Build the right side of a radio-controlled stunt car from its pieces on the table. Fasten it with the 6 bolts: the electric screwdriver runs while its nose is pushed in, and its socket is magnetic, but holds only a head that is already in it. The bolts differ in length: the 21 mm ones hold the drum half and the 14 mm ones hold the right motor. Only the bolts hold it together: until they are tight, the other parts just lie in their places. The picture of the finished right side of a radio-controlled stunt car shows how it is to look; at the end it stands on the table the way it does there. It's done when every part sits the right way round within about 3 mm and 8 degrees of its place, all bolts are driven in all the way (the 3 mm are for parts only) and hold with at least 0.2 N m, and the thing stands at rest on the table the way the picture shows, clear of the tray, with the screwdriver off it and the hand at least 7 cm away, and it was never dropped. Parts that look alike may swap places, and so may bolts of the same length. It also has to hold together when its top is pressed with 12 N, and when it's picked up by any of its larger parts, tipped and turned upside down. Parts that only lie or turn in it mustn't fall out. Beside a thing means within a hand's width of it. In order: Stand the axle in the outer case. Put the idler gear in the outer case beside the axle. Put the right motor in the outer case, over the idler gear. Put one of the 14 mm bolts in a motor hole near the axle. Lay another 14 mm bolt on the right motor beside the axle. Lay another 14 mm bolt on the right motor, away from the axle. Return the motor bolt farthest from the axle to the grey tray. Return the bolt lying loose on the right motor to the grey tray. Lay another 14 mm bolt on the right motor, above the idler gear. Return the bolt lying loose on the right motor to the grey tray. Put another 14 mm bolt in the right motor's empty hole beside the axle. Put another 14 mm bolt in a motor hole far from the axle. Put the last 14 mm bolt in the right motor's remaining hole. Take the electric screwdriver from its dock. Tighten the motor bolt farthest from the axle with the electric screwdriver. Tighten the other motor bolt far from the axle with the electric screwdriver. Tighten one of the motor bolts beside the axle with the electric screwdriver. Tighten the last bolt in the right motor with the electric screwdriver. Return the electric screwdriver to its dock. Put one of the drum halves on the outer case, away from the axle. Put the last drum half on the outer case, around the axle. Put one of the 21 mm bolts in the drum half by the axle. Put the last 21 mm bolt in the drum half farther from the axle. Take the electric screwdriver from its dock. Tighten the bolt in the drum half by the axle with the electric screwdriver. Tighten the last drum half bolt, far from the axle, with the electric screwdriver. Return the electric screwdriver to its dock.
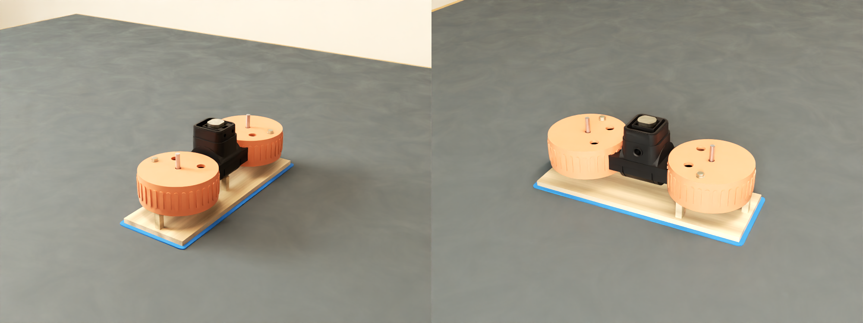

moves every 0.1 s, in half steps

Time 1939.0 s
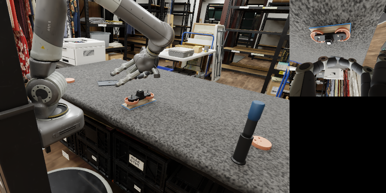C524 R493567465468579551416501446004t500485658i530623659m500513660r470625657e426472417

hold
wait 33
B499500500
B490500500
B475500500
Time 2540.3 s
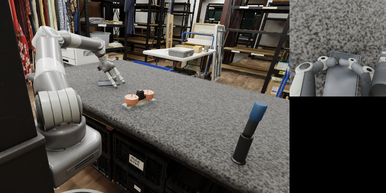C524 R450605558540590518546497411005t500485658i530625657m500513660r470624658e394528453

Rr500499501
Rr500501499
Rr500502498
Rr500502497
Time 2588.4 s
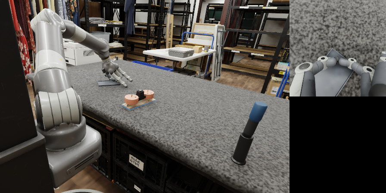C524 R452605556528590533583495444005t500484658i530625657m500513660r470623658e401512445

Rt500505500m500495500
Rr500502498
Rt500504500m500495500
Rt500499500m500499499r500502498
Rt500502499i500498502m500496498r500500499
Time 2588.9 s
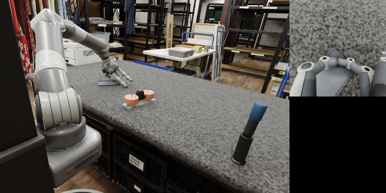C524 R452605556528590533583495444000t500488658i530625657m500509661r470622659e401512445

Rt500504498i500494505m500493496r500496503
Ri500491508r500493506
Rt500504498i500492507r500492506
R499502502502500501500i500492506r500492506
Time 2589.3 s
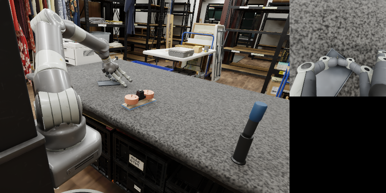C524 R452605556529590533583494444000t500489658i530617664m500508660r470618663e400512445

Ri500492505m500493496r500491506
R498502499t500506496m500490494r500492506
R495498497
R492492493i500503498r500492506
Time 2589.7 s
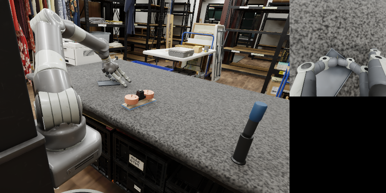C524 R452605556529590533583494444000t500489658i530604673m500508660r470616665e400512445

R490486490r500492506
R489482487
R490482485
R492484486
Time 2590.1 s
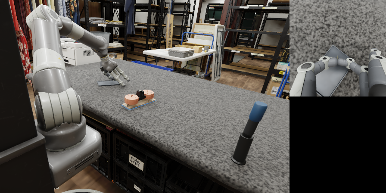C524 R450601553528590534583495444000t500489658i530605672m500508660r470608670e399508442

R496488491i500503498
R499494497
R500498500
hold
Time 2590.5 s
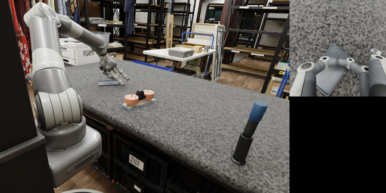C524 R449600552528590534583495444000t500489658i530604673m500508660r470608671e398507440

hold
R501500498
hold
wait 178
R500496500
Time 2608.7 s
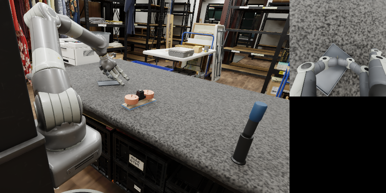C524 R449599552528590534583495444000t500489658i530605672m500508660r470608671e398507440

R501492498499498502500
R505490491496494503500e506490497
R509490484494490503500
R510486478490486506500
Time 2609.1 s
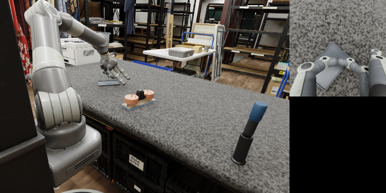C524 R450597549524592532586495449000t500489658i530605672m500508660r470608671e400505439

R515484472489482508500
R517486466486476508500
R518490459482474508500
R519490460482474508500
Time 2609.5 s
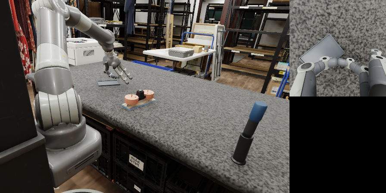C524 R454595541514596525594495466000t500489658i530605672m500508660r470608671e409498437

R519490460482472508500
R518490459480472507500
R518492459478474506500
R518492459479474505500
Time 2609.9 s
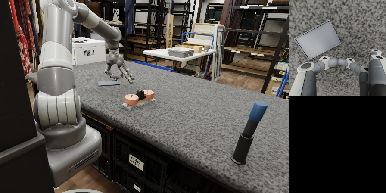C524 R457593532505599513599496487000t500489657i530605672m500508660r470608671e418495436

R518490459478472502500
R517490461478472502500
R516494463478474502500
R518494462478474499500
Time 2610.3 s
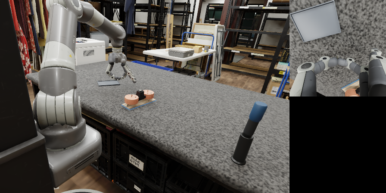C524 R461591523503600498600497509000t500489657i530605672m500508660r470608671e423494436

R517494461479472497500
R517492461479472497500
R515490460479472497500
R513490459480472496500
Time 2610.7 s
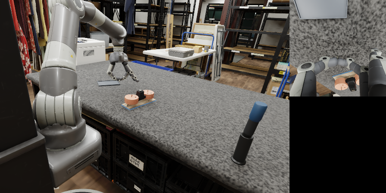C524 R465589514507599485595498531000t500489657i530605672m500508660r470608671e425494437

R514492458481472494500
R516492459480472491500
R516490459480474491500
R514492458481474489500
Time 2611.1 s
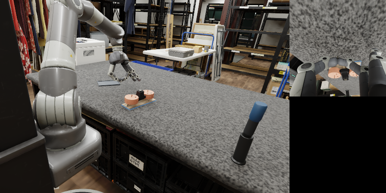C524 R469586504517595473586498551000t500489657i530605672m500508660r470608671e424493435

R514494458482472488500
R514494458482472488500
R516494459483472489500
R516494459484472487500
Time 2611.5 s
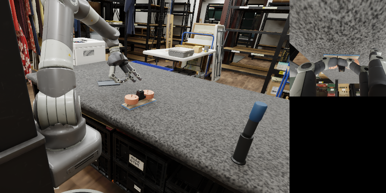C524 R472585495532589468573499568000t500489657i530605672m500508660r470608671e421490430

R514492458485472485500
R513492459485472485500
R513492459485472485500
R514494458486472483500
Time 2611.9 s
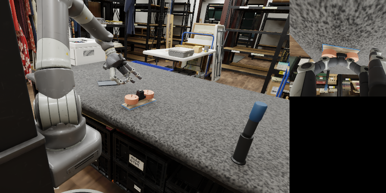C524 R476583486549581467556500583000t500489657i530605672m500508660r470608671e419486423

R513494455487472482500e483482461
R513492455489472483500
R511494458491474484500
R511502463493478484500
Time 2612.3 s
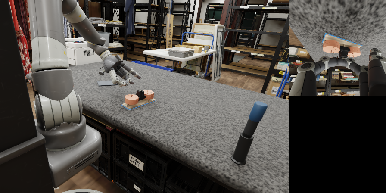C524 R479582476564572474538500593000t500489657i530605672m500508660r470608671e417481414

R509512471494482485500
R507518479495486488500
R504524484497490494500
R503526490497494496500
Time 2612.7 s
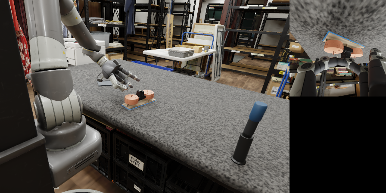C524 R481586472572566478529500596000t500489657i530605672m500508660r470608671e416480411

R500524496
R498520499
R501512498
R501506498
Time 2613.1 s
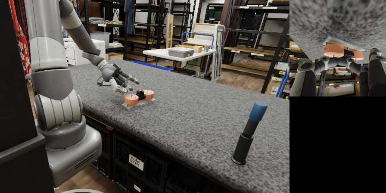C524 R481590471572566478528501596000t500489657i530605672m500508660r470608671e414481413

hold
hold
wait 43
R502502501
R503504499
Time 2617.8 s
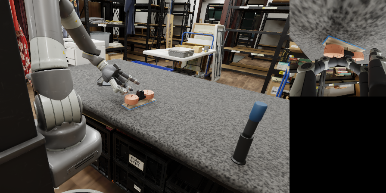C524 R481590472572566478528501596000t500489657i530605672m500508660r470608671e414481413

R504506500501500498500
R503506499
R503504499
hold
